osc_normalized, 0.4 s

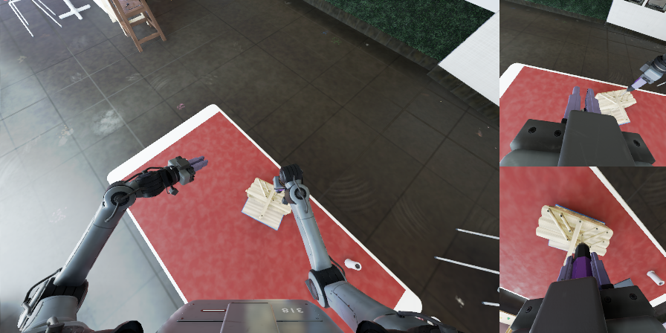R 413 -153 323, -1 0 -100, 6 -100 0, 31. L 480 190 504, 60 -60 -53, -71 -71 0, 13. Base. Head 0 69. Camera 216 0 1125, 36 0 -93, 0 -100 0

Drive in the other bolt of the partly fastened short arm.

[-0.005, -0.006, -0.059, -0.002, 0.004, -0.148, 0.54, 0.000, 0.000, 0.000, 0.000, 0.000, 0.000, 0.72, 0.000, 0.000, 0.000, 0.000, 0.000]
